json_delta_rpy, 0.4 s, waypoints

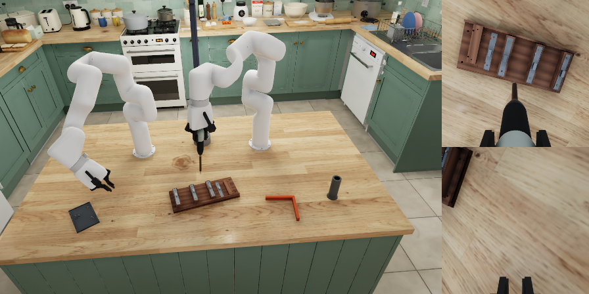R 447 -416 113, 1 57 -82, 54 -70 -47, 11. L 394 5 316, 3 -6 -100, 48 -87 6, 34. Camera 1444 44 1028, -80 4 -60, 7 100 -3

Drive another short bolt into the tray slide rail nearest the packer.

{"right": {"position": {"x": 9.0, "y": -43.7, "z": -1.7}, "rotation": {"roll": -13.5, "pitch": 10.0, "yaw": -24.5}}, "left": {"position": {"x": -9.7, "y": 93.0, "z": -24.3}, "rotation": {"roll": 2.8, "pitch": 0.0, "yaw": 0.0}, "grip": 0.00}}
